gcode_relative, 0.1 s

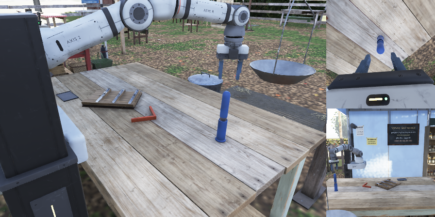R -152 -715 298, 0 0 -100, -70 -72 0, 56. Base. Camera -689 23 578, 72 -54 -44, -61 -80 0

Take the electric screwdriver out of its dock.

G91 G1 X-0.6 Y1.0 Z-6.7
